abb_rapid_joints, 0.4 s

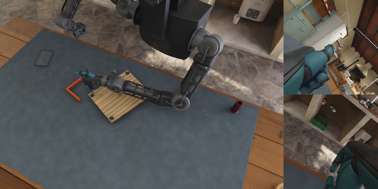R joints 48 117 -79 118 -87 95 0, 150 -590 130, -1 1 -100, -100 -5 0, 3, tips 18 34 106, 19 60 108, 7 44 74, -10 40 66. L joints 31 2 -66 91 26 -7 92, 404 -305 229, -27 -96 5, -96 27 -6, 0, tips 55 -100 78, 22 -33 65, 5 -33 68, -11 -30 65. Torso joints 315. Base. Camera 846 422 1172, -44 -32 -84, -58 81 0
T_ROB_R: MoveAbsJ [47.9,116.7,-79.2,118.2,-86.5,94.6,-0.4], vmax, fine, tool0;
T_ROB_R: g_MoveTo 3.1;
T_ROB_R: Set_thumb [17.7,33.9,106.2];
T_ROB_R: Set_index [18.5,60.2,108.1];
T_ROB_R: Set_middle [6.7,43.9,74.4];
T_ROB_R: Set_ring [-10.1,40.3,66.2];
T_ROB_L: MoveAbsJ [30.7,1.9,-66.2,91.1,26.4,-6.9,92.0], vmax, fine, tool0;
T_ROB_L: g_MoveTo 0.0;
T_ROB_L: Set_thumb [54.7,-99.5,78.1];
T_ROB_L: Set_index [22.4,-32.8,65.2];
T_ROB_L: Set_middle [4.9,-33.0,68.2];
T_ROB_L: Set_ring [-10.6,-30.2,64.9];
Set_torso [314.8];
Set_base [0.0,0.0,0.0];

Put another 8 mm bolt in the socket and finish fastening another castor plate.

T_ROB_R: MoveAbsJ [48.0,116.6,-79.1,118.1,-86.5,94.7,-0.4], vmax, fine, tool0;
T_ROB_R: g_MoveTo 2.9;
T_ROB_R: Set_thumb [17.7,33.8,106.2];
T_ROB_R: Set_index [18.5,60.2,108.0];
T_ROB_R: Set_middle [6.7,43.9,74.5];
T_ROB_R: Set_ring [-10.1,40.3,66.3];
T_ROB_L: MoveAbsJ [31.0,1.1,-64.4,93.7,26.7,-10.7,92.2], vmax, fine, tool0;
T_ROB_L: Set_thumb [54.5,-99.5,78.1];
T_ROB_L: Set_index [22.1,-34.9,62.2];
T_ROB_L: Set_middle [5.0,-36.5,63.1];
T_ROB_L: Set_ring [-10.9,-32.6,61.5];
Set_base [0.1,0.0,0.0];
